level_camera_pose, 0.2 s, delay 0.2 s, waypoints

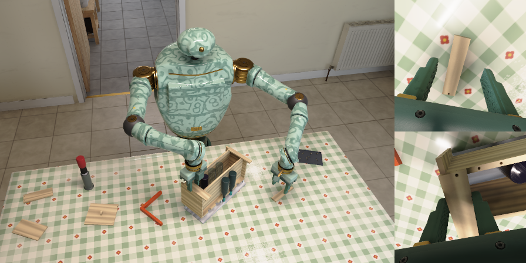R -4 1132 921, 0 100 0, 68 0 73, 32. L 395 1238 1006, 0 100 1, -63 -1 77, 59. Base. Camera 1318, 1 67 74, 100 -1 0
R499783480500600500568500573032 L599810501500600501437499577059 B500500500

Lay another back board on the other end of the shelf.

R499784480500600500568500573000 L599810501499600501436499577059 B500499501
